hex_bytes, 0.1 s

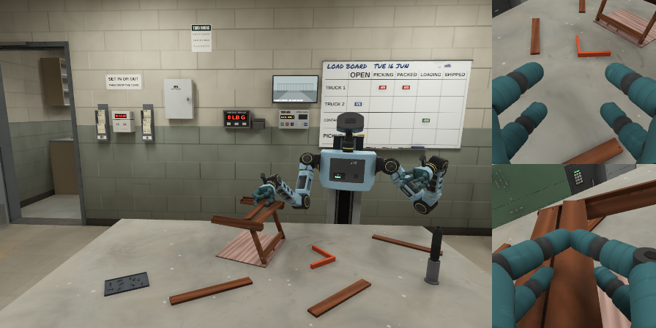R 67 404 1282, -36 19 -91, -88 25 40, 0, tips 19 -8 127, 19 4 126, -19 23 131, -19 -24 131. L 757 325 1313, -84 34 -42, -45 0 89, 46, tips 19 31 131, 19 -31 131, -19 -31 131, -19 31 131. Base. Camera 625, 0 18 98, 100 0 0

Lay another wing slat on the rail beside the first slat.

804802806800800800FFF80080080080080080080080080080080080080080080080080080095B800800800800800800800800800800800800800800800
